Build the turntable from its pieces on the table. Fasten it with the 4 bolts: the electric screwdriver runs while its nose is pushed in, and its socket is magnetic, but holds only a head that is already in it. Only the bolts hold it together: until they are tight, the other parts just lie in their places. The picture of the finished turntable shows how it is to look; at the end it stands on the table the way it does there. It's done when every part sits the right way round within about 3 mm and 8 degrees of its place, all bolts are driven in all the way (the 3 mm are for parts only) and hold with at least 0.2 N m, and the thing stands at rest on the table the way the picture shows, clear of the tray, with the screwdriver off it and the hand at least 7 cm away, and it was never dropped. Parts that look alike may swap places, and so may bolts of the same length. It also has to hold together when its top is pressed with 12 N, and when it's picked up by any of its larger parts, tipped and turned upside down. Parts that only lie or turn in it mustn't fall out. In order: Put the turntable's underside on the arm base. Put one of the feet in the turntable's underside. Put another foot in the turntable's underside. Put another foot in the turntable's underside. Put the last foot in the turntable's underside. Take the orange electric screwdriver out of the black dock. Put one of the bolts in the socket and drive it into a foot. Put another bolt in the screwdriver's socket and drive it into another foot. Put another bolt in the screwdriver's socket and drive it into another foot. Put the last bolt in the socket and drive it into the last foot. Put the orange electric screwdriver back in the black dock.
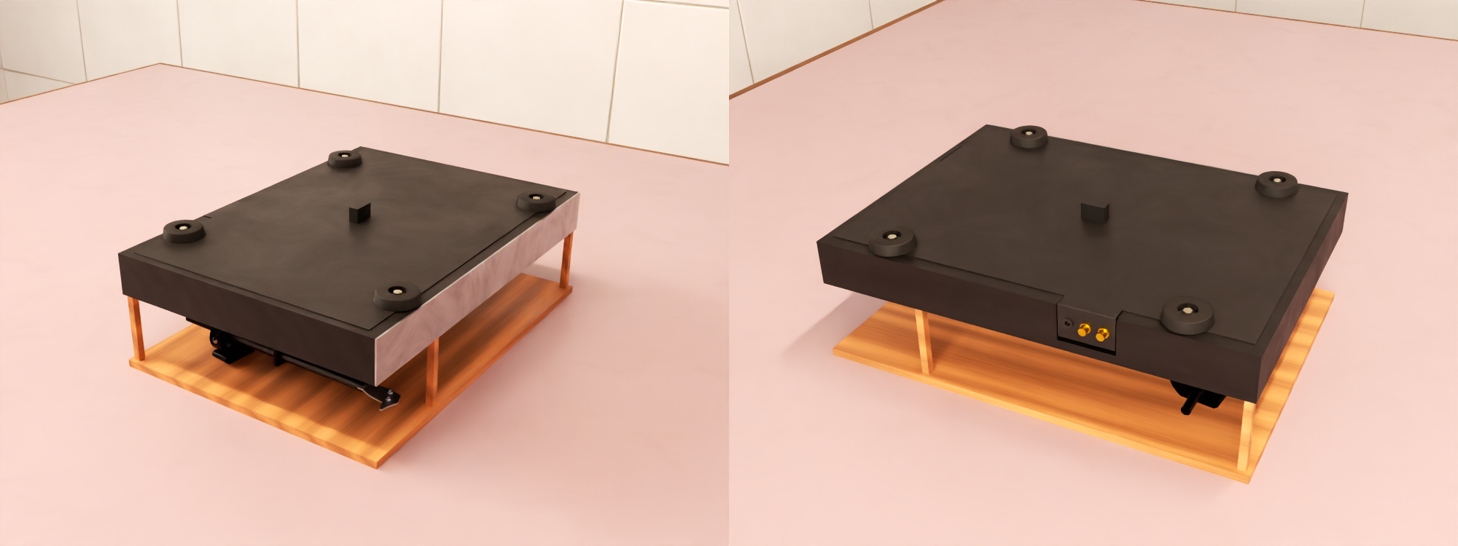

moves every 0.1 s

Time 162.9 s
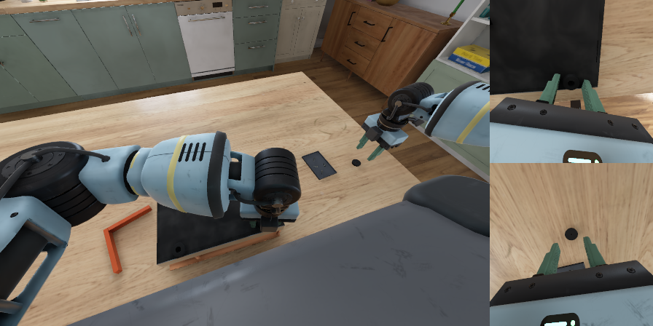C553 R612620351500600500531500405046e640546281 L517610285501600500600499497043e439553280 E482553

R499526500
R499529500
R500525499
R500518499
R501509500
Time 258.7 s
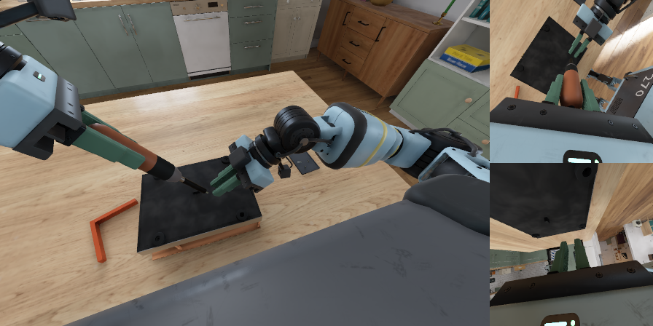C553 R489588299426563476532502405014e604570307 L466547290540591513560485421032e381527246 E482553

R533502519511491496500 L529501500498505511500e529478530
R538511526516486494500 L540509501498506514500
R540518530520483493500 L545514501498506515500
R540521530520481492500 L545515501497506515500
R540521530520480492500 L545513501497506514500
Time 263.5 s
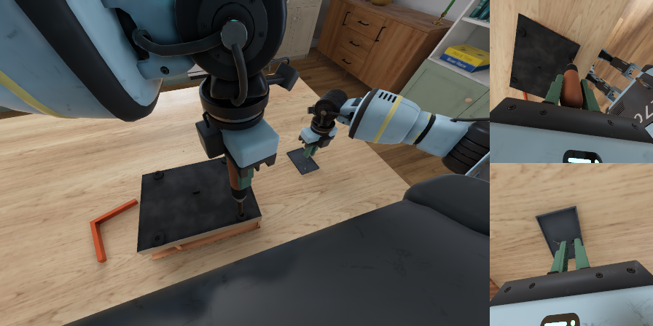C553 R565628356500600500593500537014e619560301 L502562290500600500547500412032e427515276 E482553

L503512503
L502508502
L500503501
hold
hold
hold
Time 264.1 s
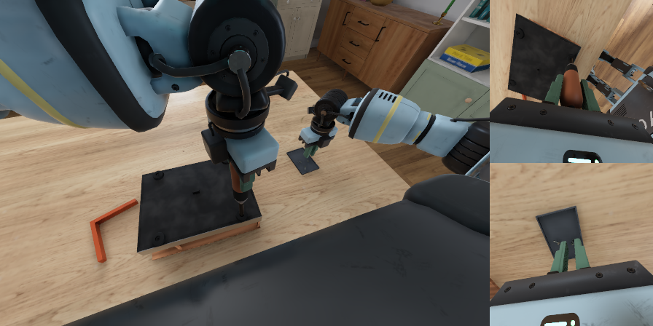C553 R565628356500600500593500537014e619560301 L503566291500600500547500412032e427517276 E482553

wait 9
L500500500
L500501501
hold
L500500500
L500501499
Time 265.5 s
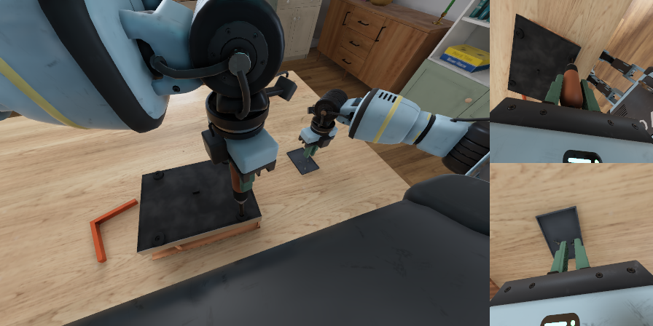C553 R565628356500600500593500537014e619560301 L503566291500600500547500412032e427517276 E482553

hold
L500500500
L500500500
L501501500
hold
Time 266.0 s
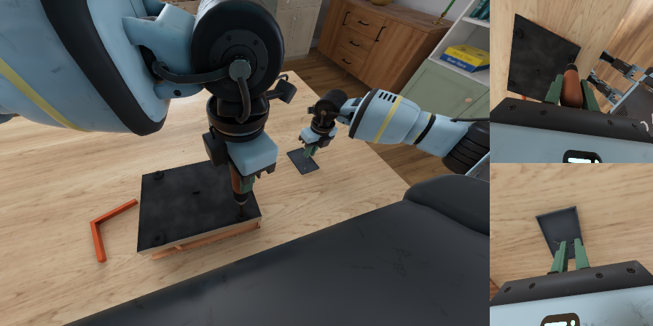C553 R565628356500600500593500537014e619560301 L503567291500600500547500412032e427518277 E482553

L500500500
L500501500
L500501500
L500501500
L500499500
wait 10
L500501500
L500503500
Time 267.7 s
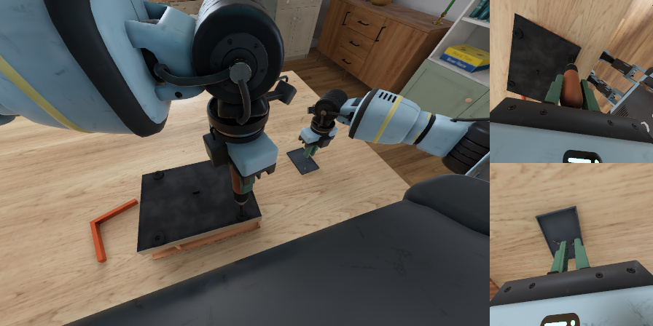C553 R565628356500600500593500537014e619560301 L503568291500600500547500412032e427518277 E482553

L500505500
L500505500
hold
hold
L500504500
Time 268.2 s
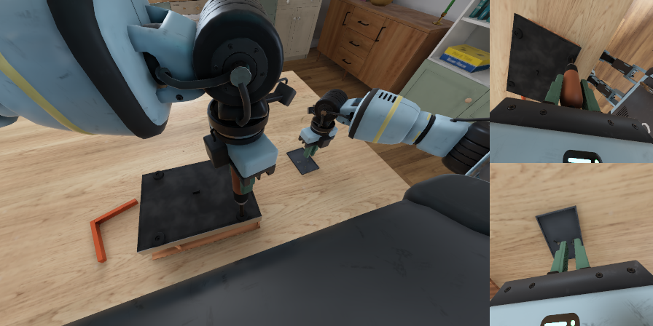C553 R565628356500600500593500537014e619560302 L503568291500600500547500412032e427518277 E482553

hold
hold
L500504500
hold
L500504500
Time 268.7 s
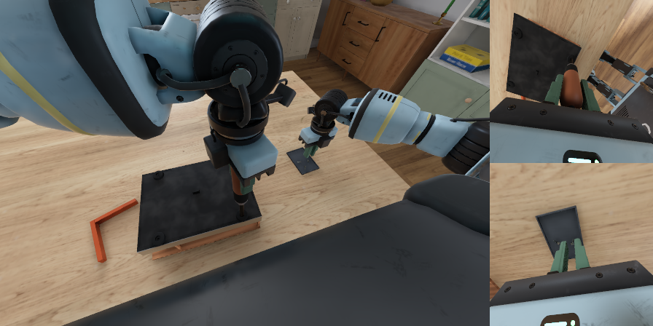C553 R565628356500600500593500537014e619560302 L503569291500600500547500412032e427519277 E482553

hold
L500504500
hold
L500504500
hold
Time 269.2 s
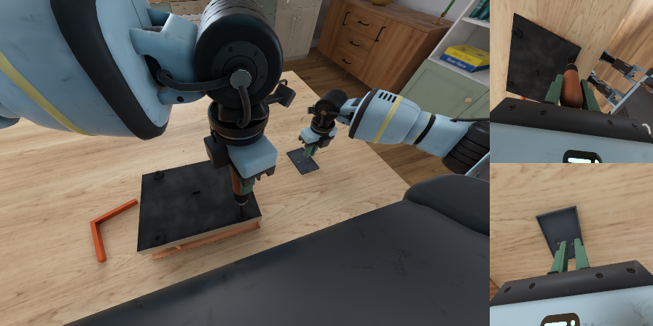C553 R565628356500600500593500537014e619560302 L503569291500600500547500412032e427519277 E482553

L500505500
hold
hold
L500503500
hold
